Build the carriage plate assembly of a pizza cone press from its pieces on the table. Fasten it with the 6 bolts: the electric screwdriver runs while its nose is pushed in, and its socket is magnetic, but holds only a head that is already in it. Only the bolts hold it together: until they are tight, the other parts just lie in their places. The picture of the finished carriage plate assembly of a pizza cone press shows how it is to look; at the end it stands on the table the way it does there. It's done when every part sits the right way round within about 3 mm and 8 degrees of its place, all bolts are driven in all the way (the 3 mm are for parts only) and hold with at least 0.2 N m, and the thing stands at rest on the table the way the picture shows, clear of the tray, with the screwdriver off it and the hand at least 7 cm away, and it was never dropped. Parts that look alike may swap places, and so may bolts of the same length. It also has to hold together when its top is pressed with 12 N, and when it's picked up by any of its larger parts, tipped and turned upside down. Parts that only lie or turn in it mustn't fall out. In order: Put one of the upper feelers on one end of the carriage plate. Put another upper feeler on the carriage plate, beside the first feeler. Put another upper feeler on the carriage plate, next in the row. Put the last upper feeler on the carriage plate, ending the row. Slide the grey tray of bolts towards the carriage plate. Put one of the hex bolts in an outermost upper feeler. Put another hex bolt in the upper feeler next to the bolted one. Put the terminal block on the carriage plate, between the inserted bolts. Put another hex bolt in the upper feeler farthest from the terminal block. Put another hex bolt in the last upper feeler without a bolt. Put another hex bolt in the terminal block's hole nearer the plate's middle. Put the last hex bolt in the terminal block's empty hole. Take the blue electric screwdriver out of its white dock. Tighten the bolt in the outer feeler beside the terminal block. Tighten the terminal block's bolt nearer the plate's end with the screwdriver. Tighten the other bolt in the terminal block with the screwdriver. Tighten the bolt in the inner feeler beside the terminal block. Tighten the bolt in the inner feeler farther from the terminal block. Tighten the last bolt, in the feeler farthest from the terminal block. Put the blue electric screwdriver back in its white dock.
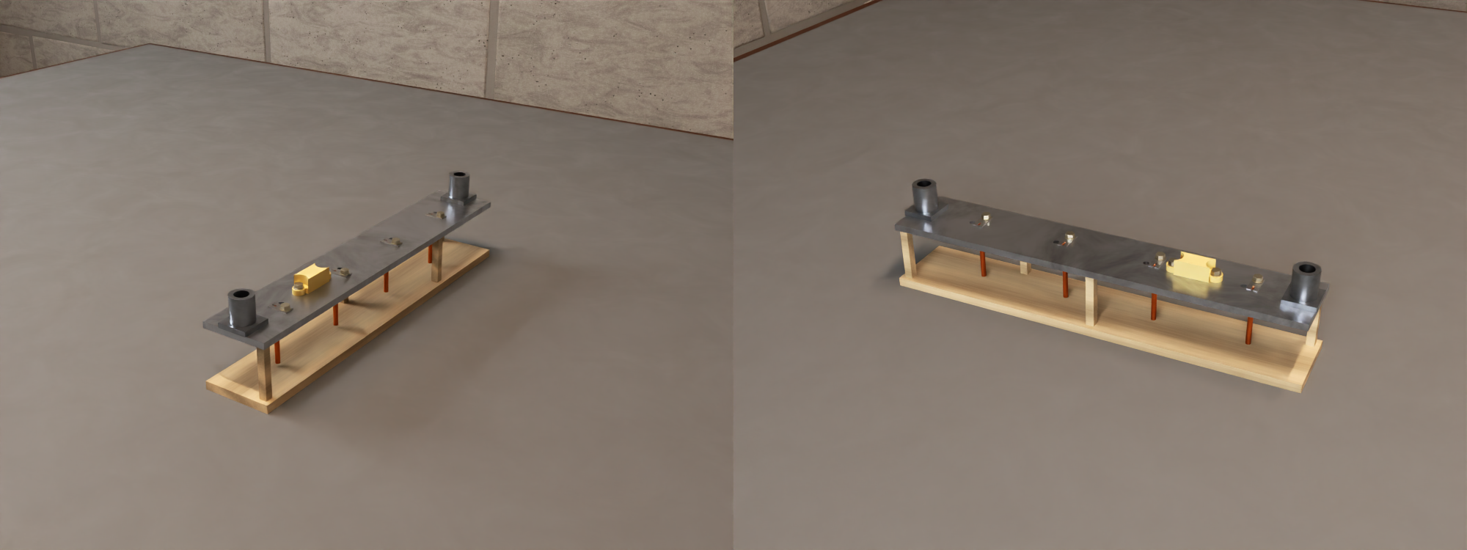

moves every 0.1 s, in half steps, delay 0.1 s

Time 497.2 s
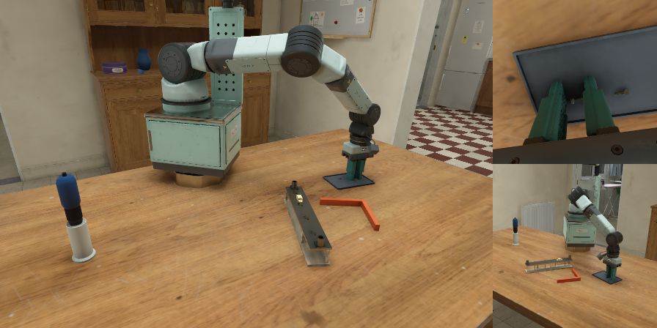C523 R597617493500600500405500468022e538511463

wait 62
R500498500
R501494498
R499488497500502500500
R497482498502510501500
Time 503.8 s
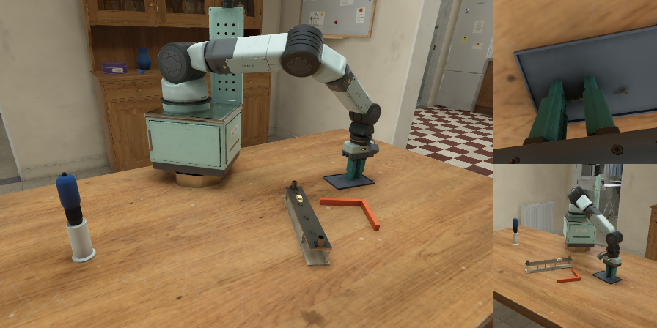C523 R597616493500600500405500468022e537510463

R494478499502518501505
R489480499500530500500
R485484498500540500500
R479486497500548500500
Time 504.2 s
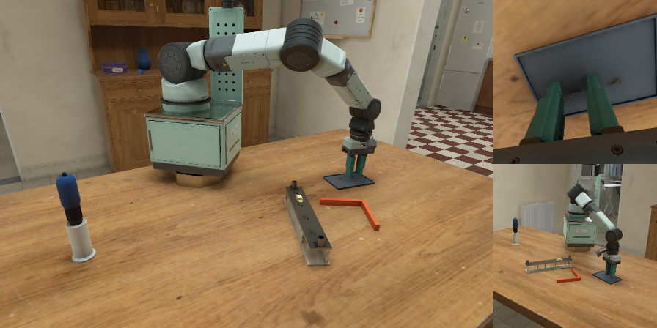C523 R595612492500600500401500485027e536505462

R478488494500552500500
R480490495500556500500
R480494495500558500500
R480494495500558500500
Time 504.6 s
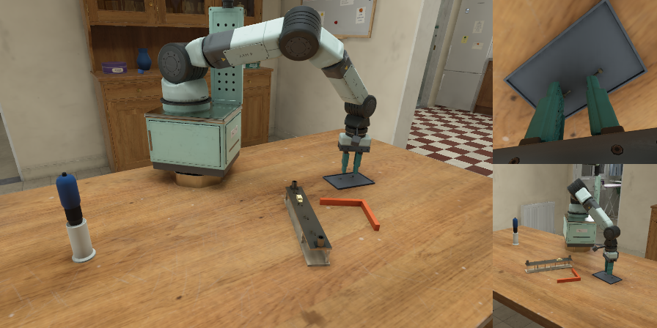C523 R591609491500600500403500524027e535498463

R477496496500558500500
R477496496500558500500
R477498496500556500500e494480503
R481500496502550501500
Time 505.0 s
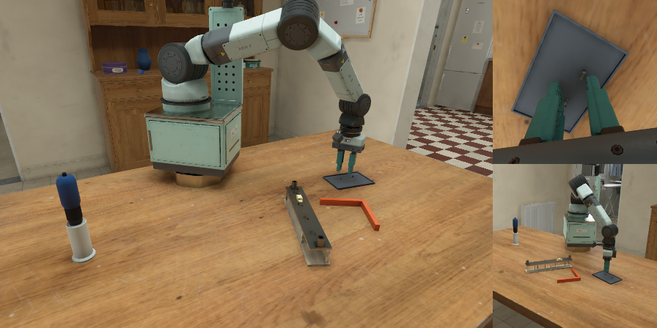C523 R586609490501600500422501562027e533493464

R481500496502546501500
R483502497500542500500
R485504498500536500500
R489506499500528500500
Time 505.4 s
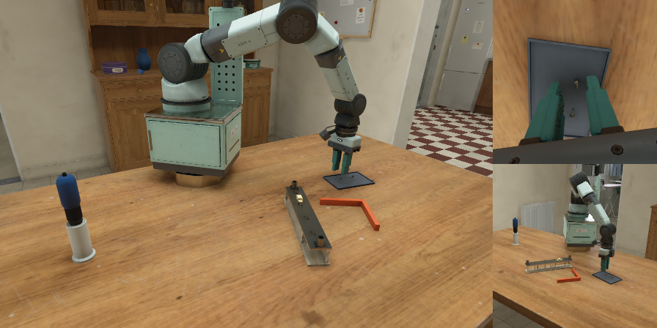C523 R582609490500600500446500584027e533490466

R492508498499520502500
R496510500500510500500
R498510499
hold
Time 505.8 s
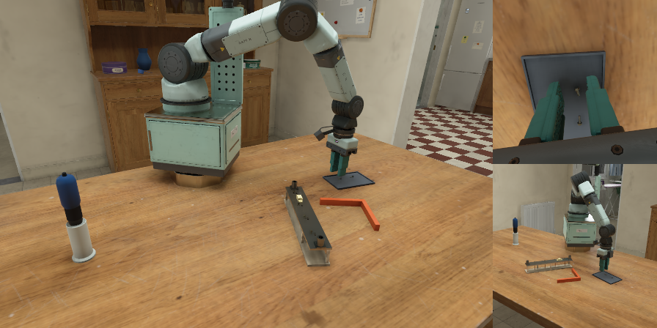C523 R581611489500600500457500590027e533490467

hold
hold
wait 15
R500500500500500500486
R500504500500498500500
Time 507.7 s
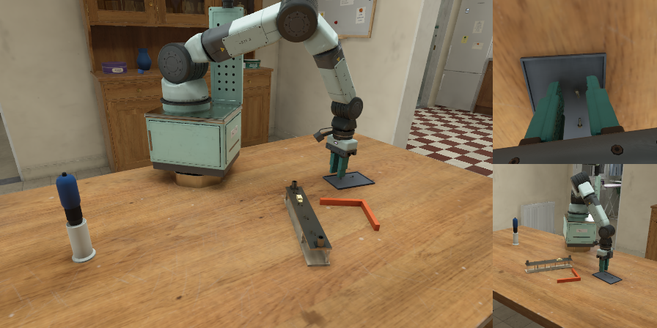C523 R581611489500600500457500590027e533490467

R500508500500496500500
R500508500500496500500
R501508498500496500500
R501508498500494500500
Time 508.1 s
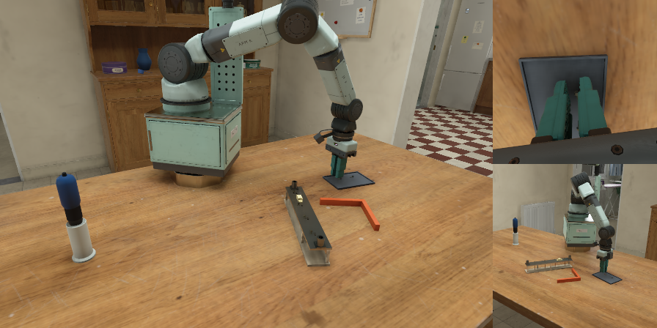C523 R581613489500600500454500589013e534491467

R500508500
R499508502500498500500
R500510500
R500510500
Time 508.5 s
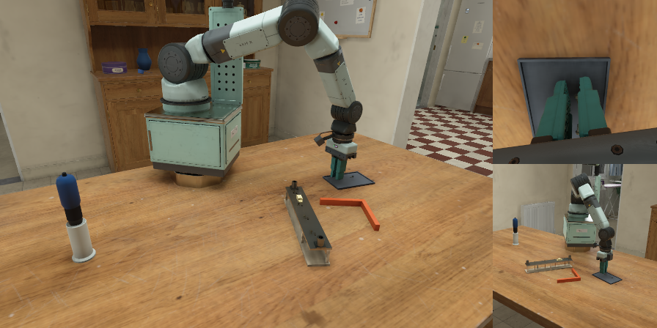C523 R581615489500600500452500588013e535493467

R500510500
R500506500
R500506500
hold
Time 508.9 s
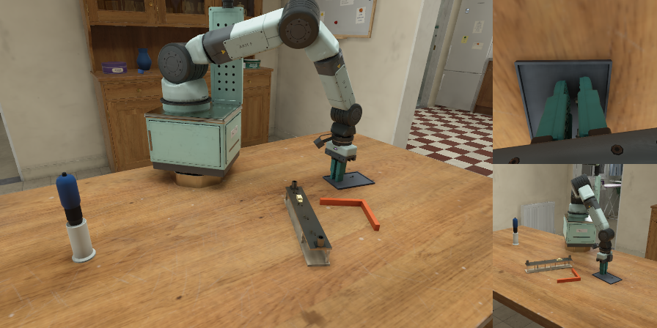C523 R581616489500600500452500588013e535494467

R500504500
R500506500
R500506500
R500500500
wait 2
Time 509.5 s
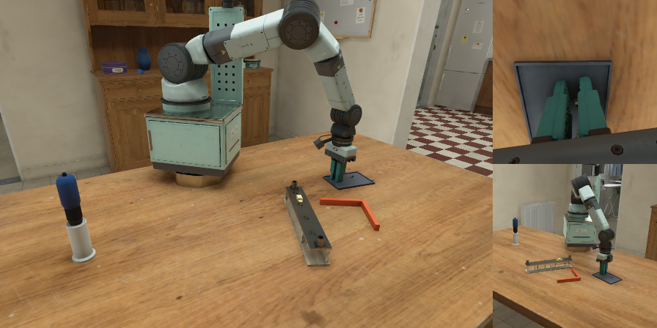C523 R581617489500600500452500588013e535494467

hold
hold
hold
R500500500500500500487
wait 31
R500498500
R500490500
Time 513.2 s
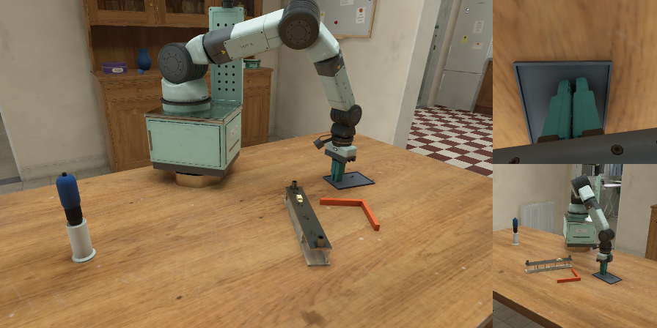C523 R581617489500600500452500588006e535494467

R499478497
R494466490499498502500
R485456478495498504500
R475454458491496508500
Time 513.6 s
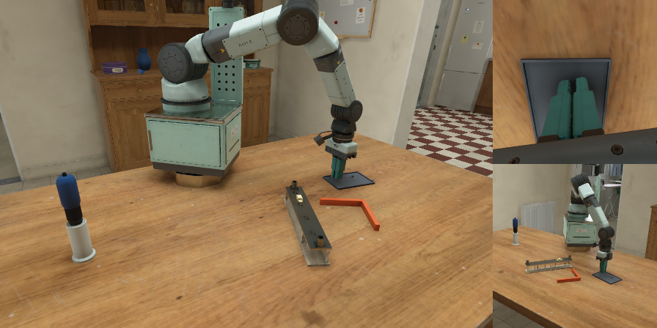C523 R580611488500600499451500587006e533489466

R465454441485494514500
R454460428481492521500
R447462419476490526500
R443468414474490529500
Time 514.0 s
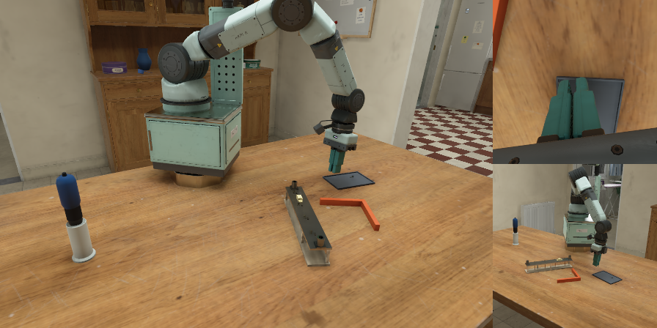C523 R570601472486598485446505584006e528482464

R443472414476490530500
R440474415475490532500
R439478417475492532500
R437482418474492533500
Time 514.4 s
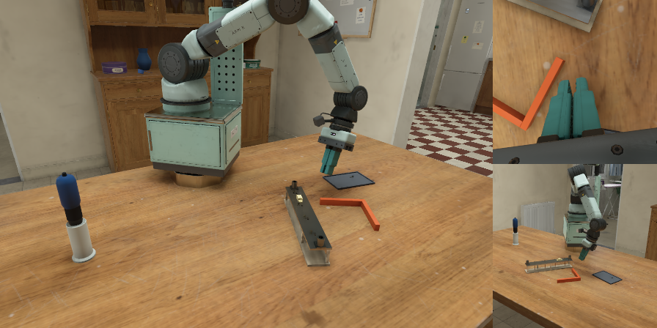C523 R559596457469590469440507579006e527480464

R439488421476492534500
R442492428477494535500
R443494430478496534500
R449500441481496529500
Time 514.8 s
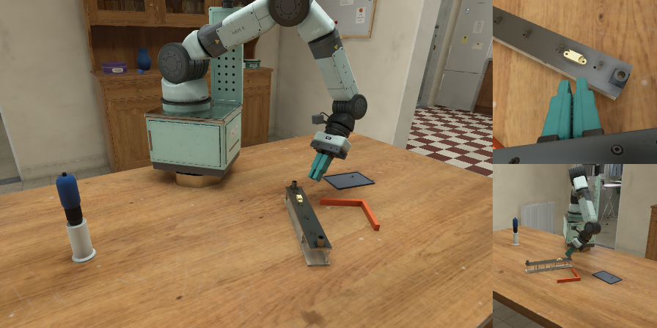C523 R546593440450573453435504576006e529484463

R459506451486498524500
R468514463489498519500
R478518474492500514500
R489520487496500507500
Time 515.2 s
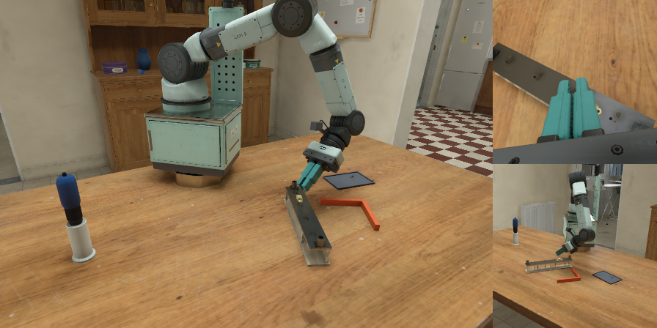C523 R538595431440559446433500574006e532491463

R496518495
R500510500
hold
hold
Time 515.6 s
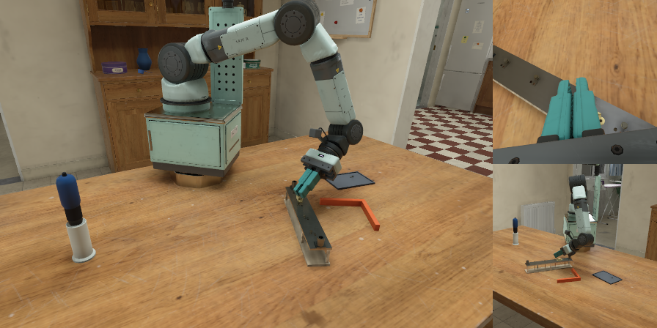C523 R537598430439558446433499574006e533493462

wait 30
R500502500
hold
R498504499
R498504499
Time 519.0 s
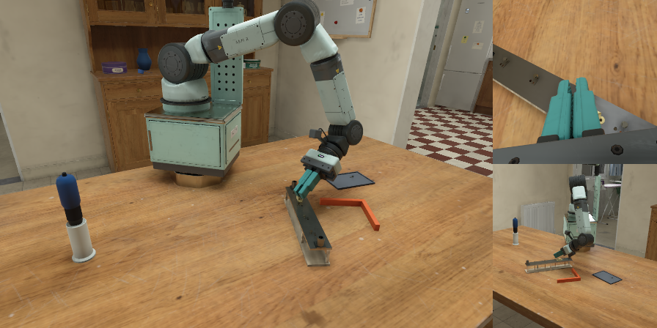C523 R537599430439558446433500574006e533493462

R500506500
R500506500
hold
R499502497
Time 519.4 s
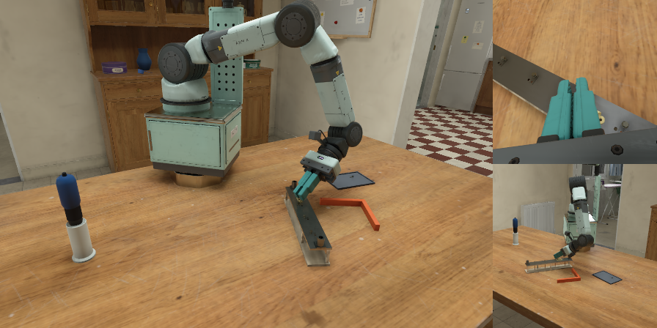C523 R537600430439558446433499574006e533494462

R499502497
R499502497
hold
R499502502
hold
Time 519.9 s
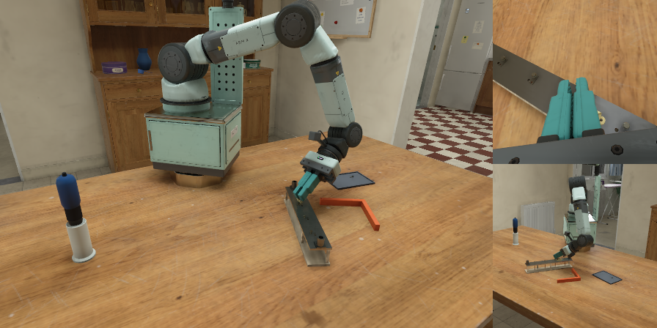C523 R537600430439558446433499574006e533495462

R497502501
R498500499499500502500
R499500497495500504500e504510498
R501500498492500509500
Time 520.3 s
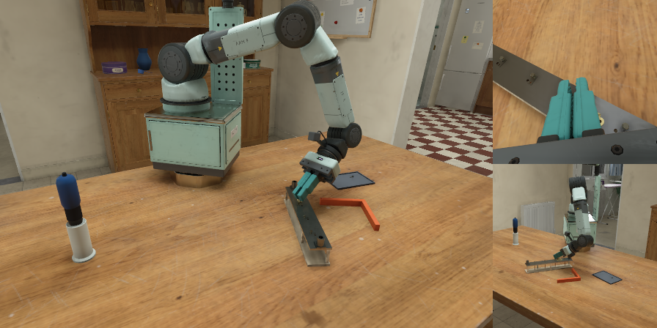C523 R537600430438556445433500574006e534496462

R503498499487500515500
R503498502479500520500
R505498503477498524500
R505498503477498524500
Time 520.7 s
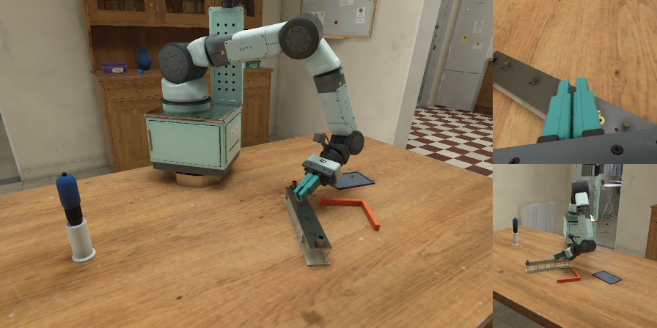C523 R537600430432540439433499574006e538505467

R504498505477500524500
R504500505477500524500
R503502502484500516500
hold
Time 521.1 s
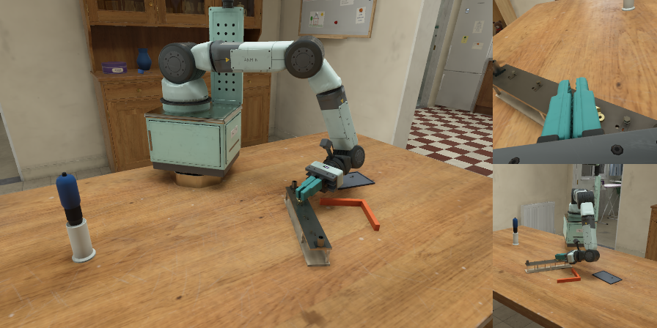C523 R538599431427519435433500575006e542517473

hold
hold
hold
hold
hold
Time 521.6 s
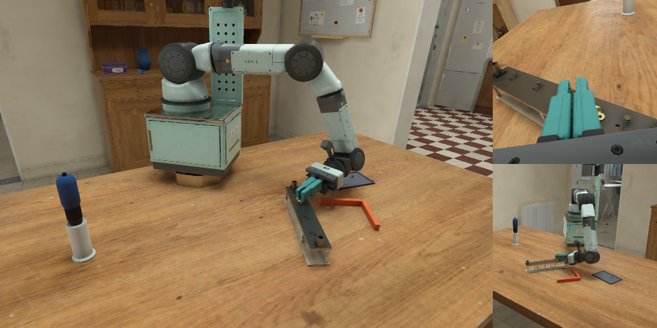C523 R538599431427519435433500575006e542517473

R500502500500500500514
R500502500500500500504
hold
hold
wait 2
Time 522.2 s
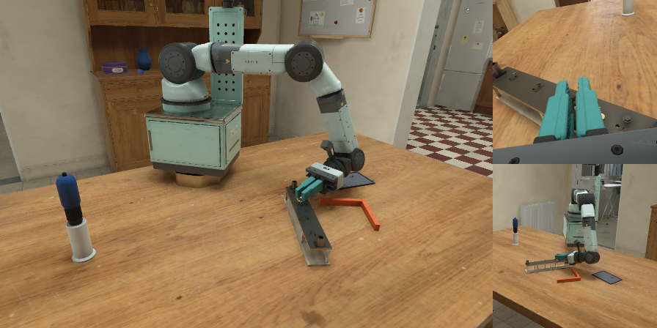C523 R538600431427519435433500575010e542517473

hold
hold
hold
hold
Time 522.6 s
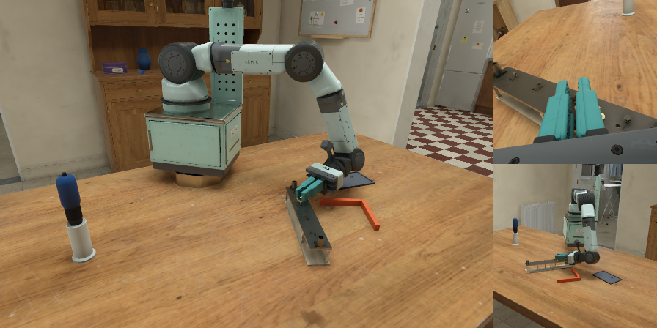C523 R538600431427519435433500575010e542517473

hold
hold
hold
hold
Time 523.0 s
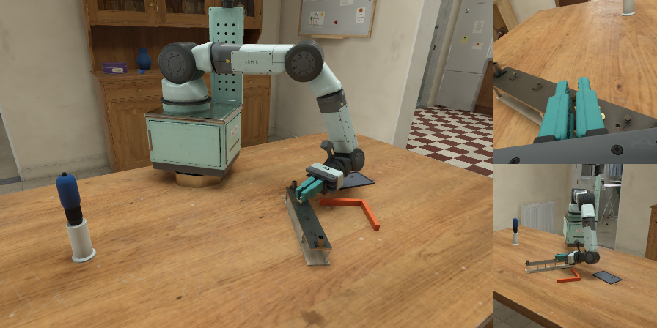C523 R538600431427519435433500575010e542517473

hold
hold
hold
hold
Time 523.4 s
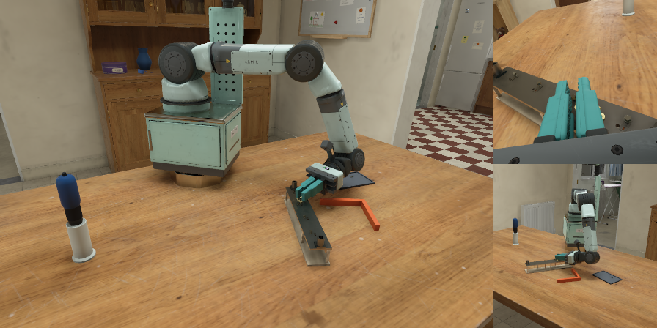C523 R538600431427519435433500575010e542517473

hold
hold
hold
hold
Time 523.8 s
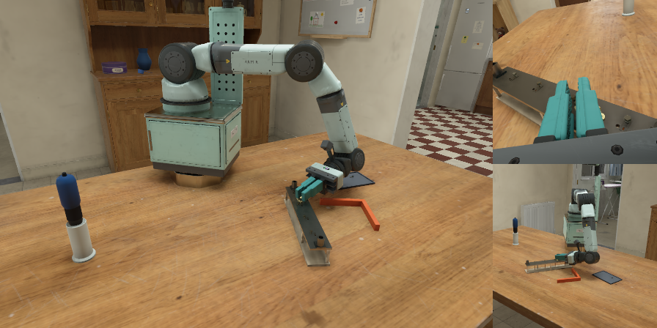C523 R538600431427519435433500575010e542517473

hold
hold
hold
hold
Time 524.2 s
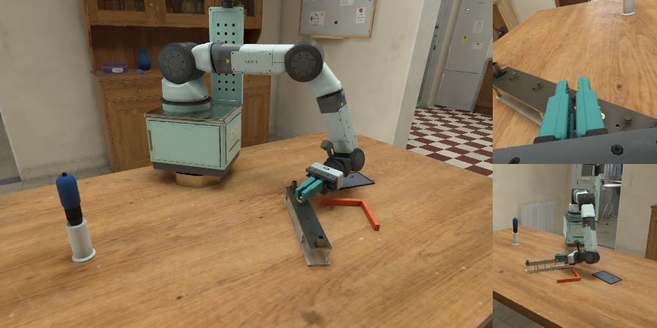C523 R538600431427519435433500575010e542517473

hold
hold
hold
hold
